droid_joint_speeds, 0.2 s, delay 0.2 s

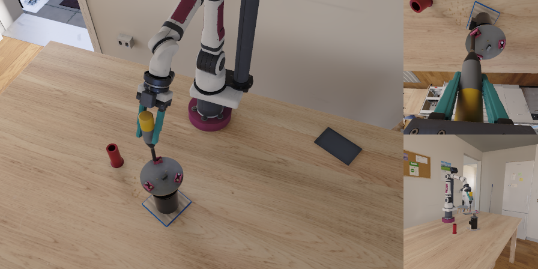R joints 7 -9 113 -15 54 -14, 383 -45 343, 50 -6 -87, 11 99 0, 37. Camera 844 283 1118, -54 -20 -82, -34 94 -1

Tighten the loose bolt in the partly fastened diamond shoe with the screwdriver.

[0.00, 0.00, 0.01, 0.00, -0.01, 0.00, 0.66]
